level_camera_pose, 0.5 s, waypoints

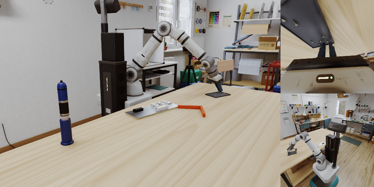R 562 358 1483, 48 87 12, -24 0 97, 11. Base. Camera 1147, 0 25 97, 100 0 0
R640590621548587512476500597011 B500500500

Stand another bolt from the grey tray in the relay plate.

R640592621548587513474500597011
